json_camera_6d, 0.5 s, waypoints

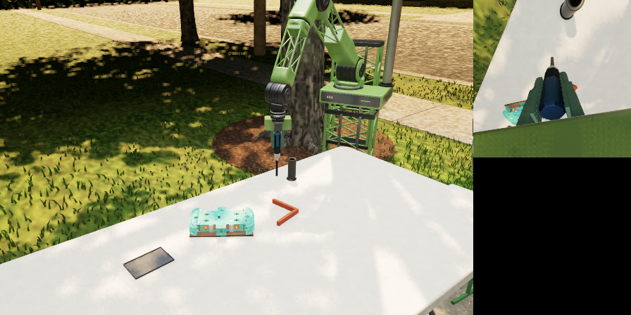R 178 -44 1715, 3 91 40, 100 -1 -4, 28. Base. Camera 1641, -2 -91 -41
{"arm": {"position": [0.178, -0.044, 1.715], "rotation": [0.032, -0.405, 0.914, 0.999, -0.010, -0.040], "gripper": 0.028}, "base": [0.000, 0.000, 0.000]}

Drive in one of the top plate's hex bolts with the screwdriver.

{"arm": {"position": [0.178, -0.044, 1.714], "rotation": [0.032, -0.405, 0.914, 0.999, -0.010, -0.040], "gripper": 0.015}, "base": [0.034, -0.016, 0.017]}
